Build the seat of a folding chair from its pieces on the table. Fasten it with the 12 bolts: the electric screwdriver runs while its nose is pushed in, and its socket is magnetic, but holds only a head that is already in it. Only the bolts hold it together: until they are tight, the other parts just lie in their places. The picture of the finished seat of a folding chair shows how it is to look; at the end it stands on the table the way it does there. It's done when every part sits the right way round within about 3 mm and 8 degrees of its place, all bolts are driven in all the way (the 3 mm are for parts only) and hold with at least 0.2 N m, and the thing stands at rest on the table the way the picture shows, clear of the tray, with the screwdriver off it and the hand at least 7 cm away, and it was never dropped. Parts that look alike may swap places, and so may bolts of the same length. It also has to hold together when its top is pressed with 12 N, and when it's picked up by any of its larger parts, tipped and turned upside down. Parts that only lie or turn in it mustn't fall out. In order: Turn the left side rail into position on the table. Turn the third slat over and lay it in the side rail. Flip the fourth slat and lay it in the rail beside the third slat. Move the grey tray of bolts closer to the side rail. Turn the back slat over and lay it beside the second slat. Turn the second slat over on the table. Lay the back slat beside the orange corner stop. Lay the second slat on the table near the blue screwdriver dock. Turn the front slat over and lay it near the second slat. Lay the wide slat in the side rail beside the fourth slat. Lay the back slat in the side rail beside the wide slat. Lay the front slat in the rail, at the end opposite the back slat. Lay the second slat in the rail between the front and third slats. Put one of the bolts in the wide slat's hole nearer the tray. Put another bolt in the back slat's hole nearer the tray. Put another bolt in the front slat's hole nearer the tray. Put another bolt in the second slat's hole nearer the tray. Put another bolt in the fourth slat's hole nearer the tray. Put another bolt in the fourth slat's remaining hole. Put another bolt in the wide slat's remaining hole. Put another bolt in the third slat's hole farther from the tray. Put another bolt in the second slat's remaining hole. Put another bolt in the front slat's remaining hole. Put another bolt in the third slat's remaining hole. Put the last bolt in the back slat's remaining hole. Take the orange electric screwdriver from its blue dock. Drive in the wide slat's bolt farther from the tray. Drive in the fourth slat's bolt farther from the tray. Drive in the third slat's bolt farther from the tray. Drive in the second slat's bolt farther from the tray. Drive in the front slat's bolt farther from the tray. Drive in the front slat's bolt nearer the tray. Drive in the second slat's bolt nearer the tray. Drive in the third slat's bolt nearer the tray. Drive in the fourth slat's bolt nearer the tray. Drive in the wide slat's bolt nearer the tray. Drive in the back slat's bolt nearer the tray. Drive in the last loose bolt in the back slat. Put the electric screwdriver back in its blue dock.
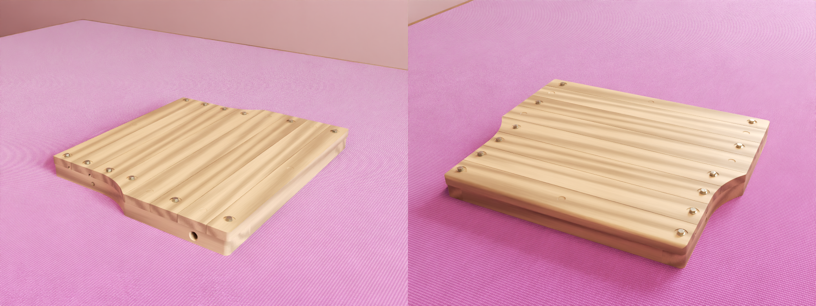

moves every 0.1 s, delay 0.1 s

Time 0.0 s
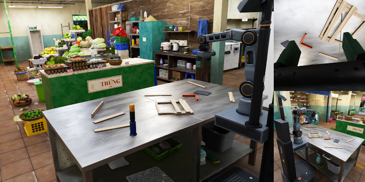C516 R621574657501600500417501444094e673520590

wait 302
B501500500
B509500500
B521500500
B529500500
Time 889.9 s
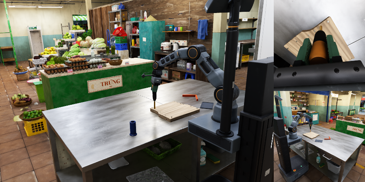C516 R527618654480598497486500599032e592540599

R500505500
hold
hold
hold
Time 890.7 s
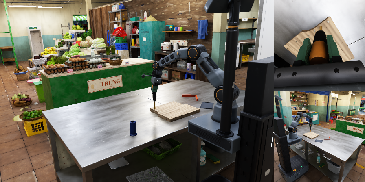C516 R527618654480598497486500599032e592540599

R500505500
hold
hold
hold
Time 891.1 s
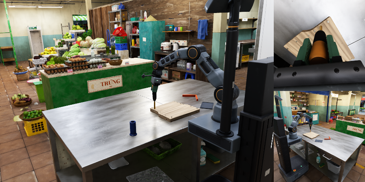C516 R527619654480598497486500599032e592540599

R501505501
hold
hold
hold
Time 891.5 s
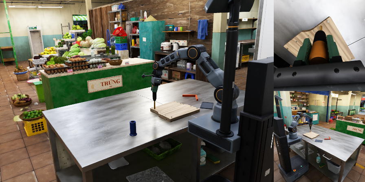C516 R527619654479598497486500599032e592540599

hold
R500505500
hold
hold
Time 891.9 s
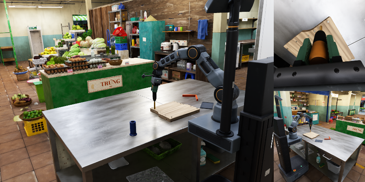C516 R527619654479598497486500599032e592540599

hold
hold
R500505501
hold
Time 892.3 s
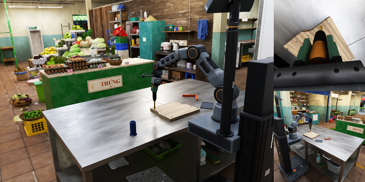C516 R527619654480598497486500599032e592540599

hold
R500505500
hold
hold
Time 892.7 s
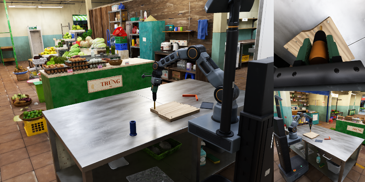C516 R527619654480598496486501599032e592540600

hold
R500505501
hold
hold
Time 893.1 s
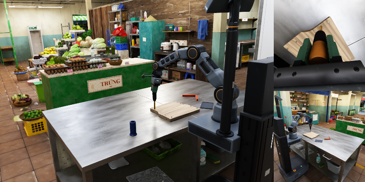C516 R527619654480598497486501599032e592540600

hold
R500505500
hold
hold
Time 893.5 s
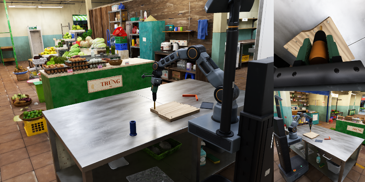C516 R527619654480598496486501599032e592540600

R500505500
hold
hold
R500505500
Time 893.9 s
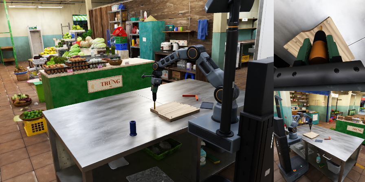C516 R527620654480598497486500599032e592540599

hold
hold
R500506500
hold
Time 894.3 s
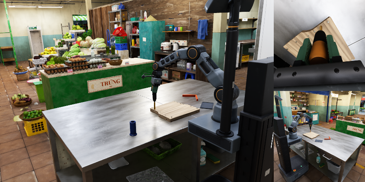C516 R527620654480598497486500599032e592540599

hold
R500505501
hold
hold
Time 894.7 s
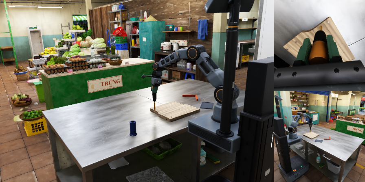C516 R527620654480598497486500599032e592541600

hold
hold
hold
hold
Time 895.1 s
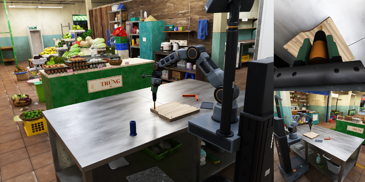C516 R527620654480598497486500599032e592541600

hold
hold
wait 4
R500503500
R500494501
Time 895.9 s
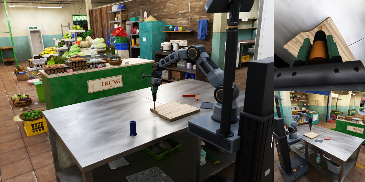C516 R527620654480598497486500599032e592541600

R499486503
R496484511
R495486518
R495495517
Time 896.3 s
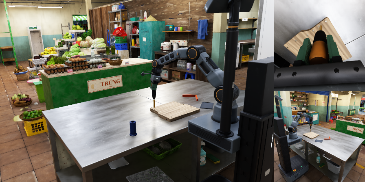C516 R525614658480598497486500599032e592541600

R496500512
hold
R500499502
hold
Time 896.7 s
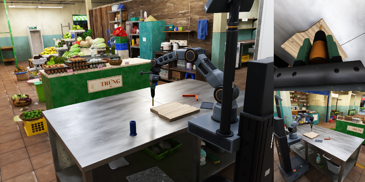C516 R524614662480598497486500599032e590544603

hold
R500500500
hold
hold
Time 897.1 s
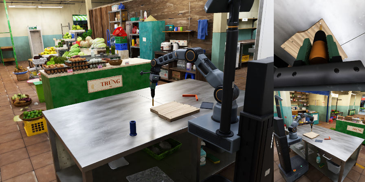C516 R524614662480598497486500599032e590544603

hold
hold
hold
hold
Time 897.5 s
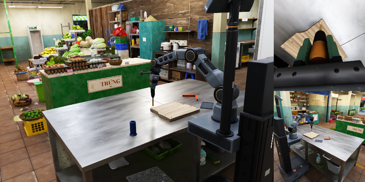C516 R524615662480598497486500599032e590545603

hold
hold
hold
hold
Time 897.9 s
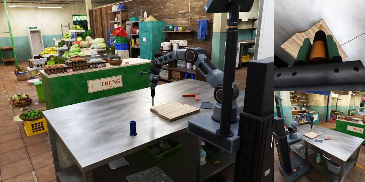C516 R524615662480598497486500599032e590545603

hold
R498499499
R494499498
R492500497
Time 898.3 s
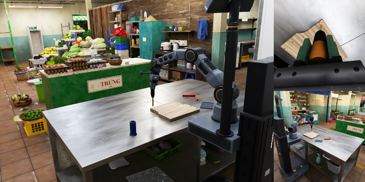C516 R523615662480598497486500599032e590545603

R494501498
R497502499
R500503500
R501504500
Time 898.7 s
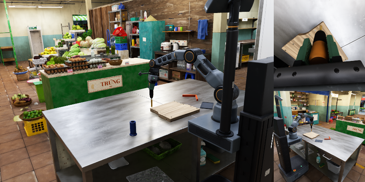C516 R521616661480598497486500599032e588546603

R501504500
R501503500
R501504501
R501505501
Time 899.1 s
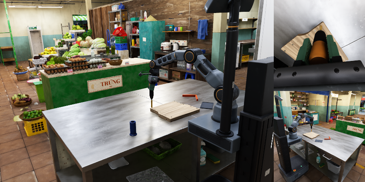C516 R521617661480598497486500599032e588546604

R501506501
R501507501
R501507501
R500506500
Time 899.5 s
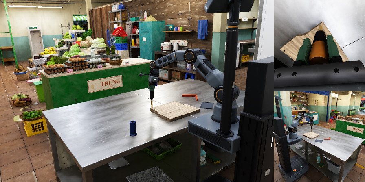C516 R522618662480598497486500599032e588546604

R500506499
hold
hold
hold
